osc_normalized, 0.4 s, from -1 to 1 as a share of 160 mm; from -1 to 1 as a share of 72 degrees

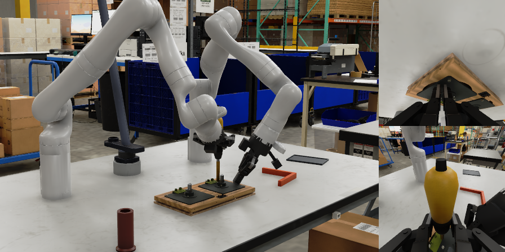R 382 69 918, -44 76 -47, 86 50 0, 30. L 441 110 813, -35 -36 -87, 70 -71 1, 4. Camera 1469 -1156 1275, -69 70 -18, 71 71 1

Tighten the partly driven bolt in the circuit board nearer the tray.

[0.000, 0.000, 0.000, 0.000, 0.000, 0.000, 1.00, 0.000, 0.000, 0.000, 0.000, 0.000, 0.000, 0.87]
